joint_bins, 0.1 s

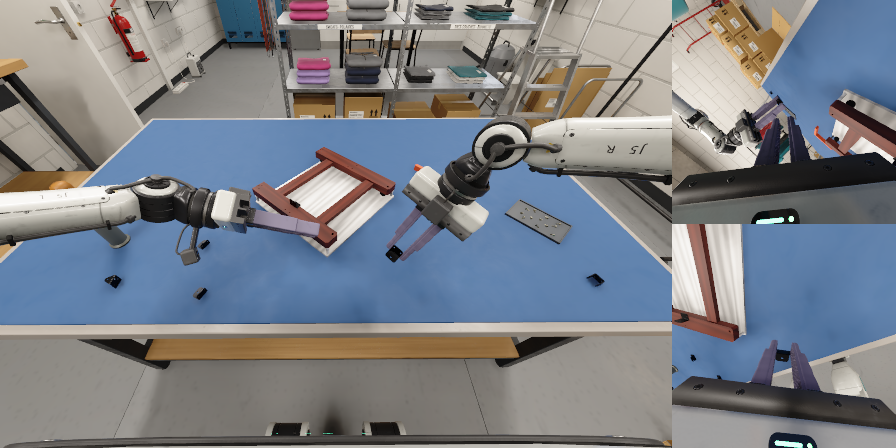R joints 106 47 -116 107 -70 58 93, 444 -136 113, 0 35 -94, -66 -70 -26, 25. L joints 89 55 -112 103 -10 36 -41, 449 46 167, 3 -94 -35, 50 32 -80, 14. Torso joints 320. Base. Camera 148 0 526, 66 0 -75, -1 -100 0

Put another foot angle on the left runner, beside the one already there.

129 126 128 126 132 126 150 0 136 118 120 127 130 122 152 28 128 128 128 128
